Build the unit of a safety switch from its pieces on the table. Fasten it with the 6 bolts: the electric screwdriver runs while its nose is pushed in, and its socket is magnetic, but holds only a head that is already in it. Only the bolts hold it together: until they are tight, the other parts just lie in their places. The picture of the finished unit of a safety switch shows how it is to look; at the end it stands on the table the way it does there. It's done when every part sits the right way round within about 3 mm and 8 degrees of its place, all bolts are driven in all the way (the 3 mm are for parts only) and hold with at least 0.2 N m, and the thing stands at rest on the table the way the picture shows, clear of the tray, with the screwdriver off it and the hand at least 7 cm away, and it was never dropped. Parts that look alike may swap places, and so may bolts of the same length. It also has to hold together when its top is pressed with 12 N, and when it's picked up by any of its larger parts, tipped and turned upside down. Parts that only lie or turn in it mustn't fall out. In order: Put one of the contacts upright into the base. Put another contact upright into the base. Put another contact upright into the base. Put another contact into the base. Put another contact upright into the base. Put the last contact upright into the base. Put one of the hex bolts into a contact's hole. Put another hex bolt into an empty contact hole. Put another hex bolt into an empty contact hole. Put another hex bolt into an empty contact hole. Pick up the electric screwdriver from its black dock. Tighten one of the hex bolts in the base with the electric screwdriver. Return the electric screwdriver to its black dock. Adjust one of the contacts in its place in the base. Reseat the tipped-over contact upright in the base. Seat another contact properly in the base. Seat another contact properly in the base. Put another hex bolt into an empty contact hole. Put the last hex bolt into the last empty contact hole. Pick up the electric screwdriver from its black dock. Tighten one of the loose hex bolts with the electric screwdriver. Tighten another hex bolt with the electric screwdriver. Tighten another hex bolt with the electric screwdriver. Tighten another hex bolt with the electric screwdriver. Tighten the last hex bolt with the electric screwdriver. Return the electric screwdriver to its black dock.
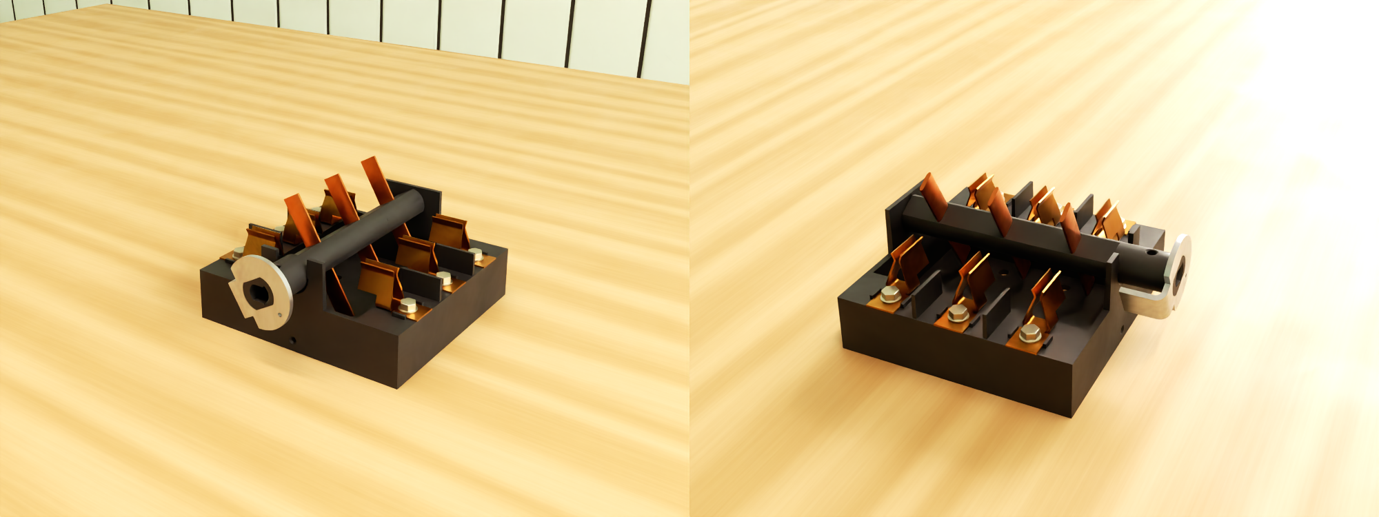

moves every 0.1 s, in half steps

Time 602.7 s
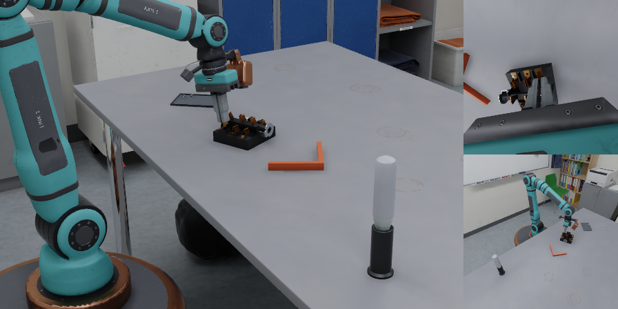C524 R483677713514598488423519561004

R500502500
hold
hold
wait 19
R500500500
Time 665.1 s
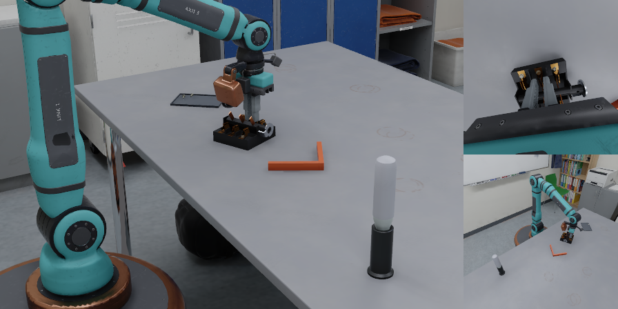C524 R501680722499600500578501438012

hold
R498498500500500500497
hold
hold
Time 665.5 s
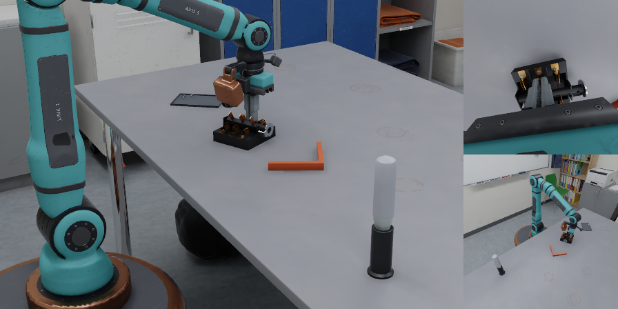C524 R501680722499600500578501438004

hold
hold
R498498499500500500507
hold
hold
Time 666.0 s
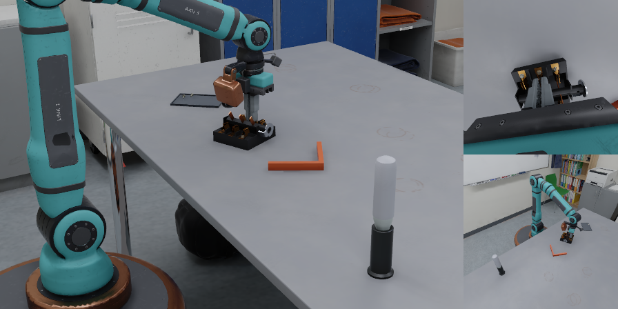C524 R501680722499600501578501438005

hold
hold
hold
hold
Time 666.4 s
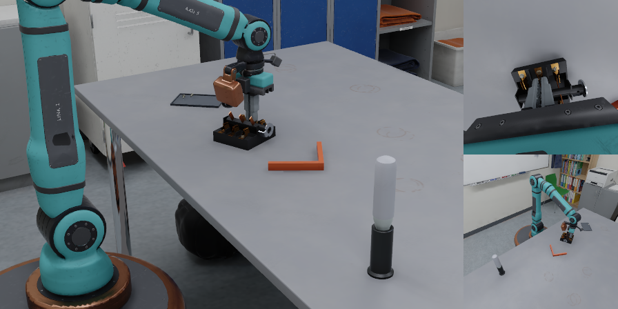C524 R501680722499600501578501438005

hold
hold
hold
hold
hold
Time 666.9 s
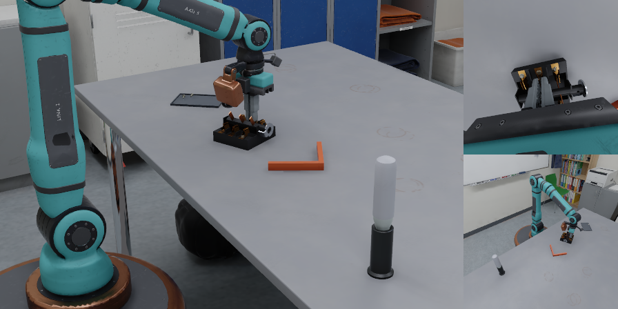C524 R501680722499600501578501438005

R500496498
hold
R500494500
R498492500
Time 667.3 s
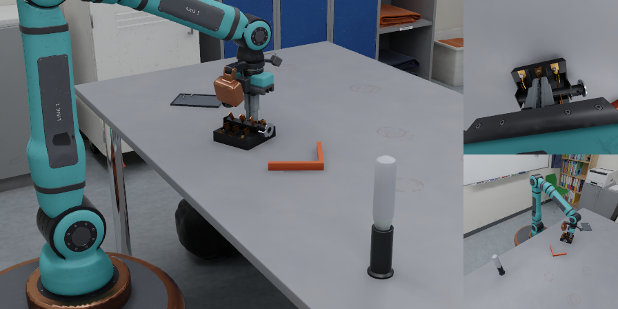C524 R502679722499600501578501438005

R497492503
R497492503
R499494502
hold
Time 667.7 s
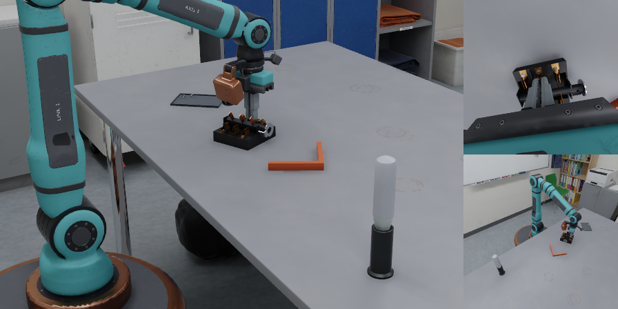C524 R501679722499600500578501438005

hold
hold
hold
hold
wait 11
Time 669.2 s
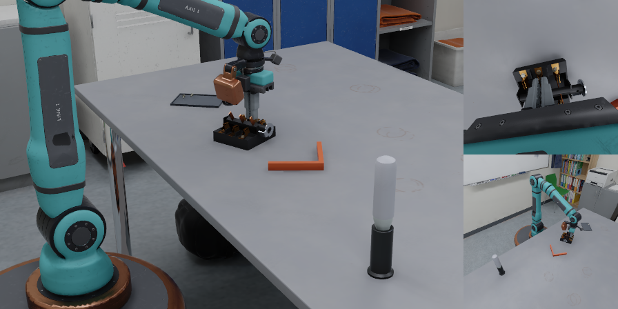C524 R502679722499600501578501438005

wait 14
R498498499
R497500497
hold
R498500499
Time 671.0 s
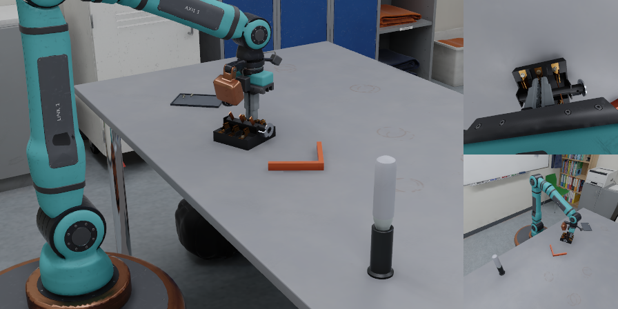C524 R501679722499600501578501438005

R498500499
hold
hold
R500498498
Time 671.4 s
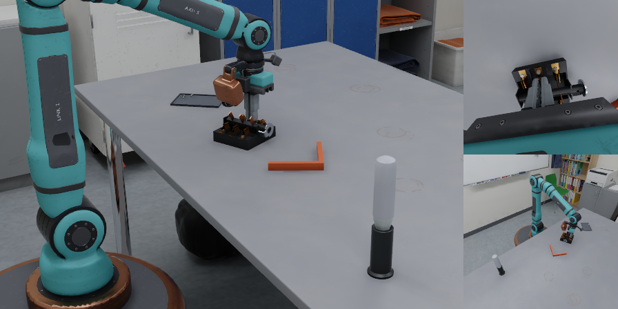C524 R501679722499600500578501438005

R500496500
hold
R498498500
R496498501
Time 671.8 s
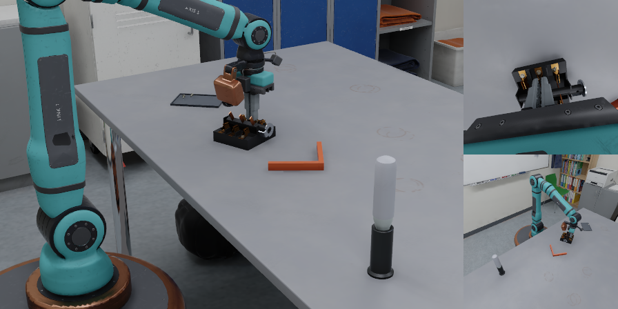C524 R502679722499600500578501438005

hold
R498498499
hold
R499500496
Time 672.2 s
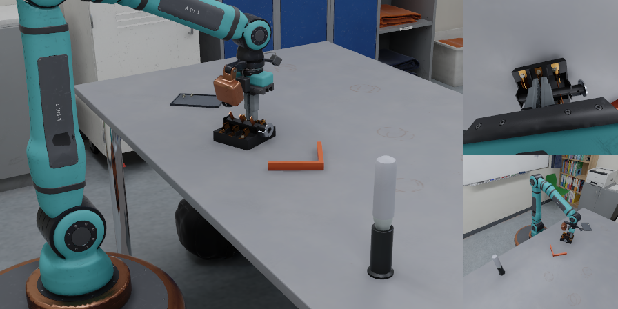C524 R501679722499600501578501438005

R500502498
hold
hold
R498500500
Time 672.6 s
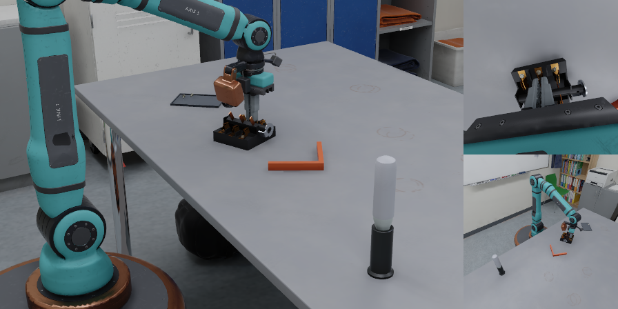C524 R502680722499600500578501438005

hold
hold
hold
R498502500
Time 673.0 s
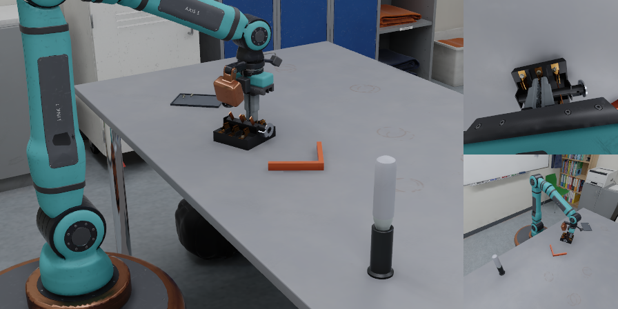C524 R502680722499600500578501438005

hold
hold
hold
hold
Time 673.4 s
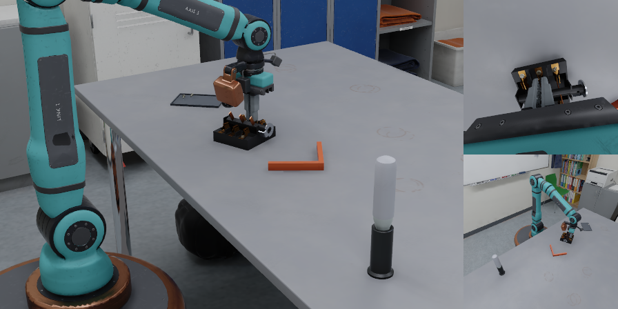C524 R501680722499600500578501438005

hold
hold
R498502500500500500514
R498502500500500500505
hold
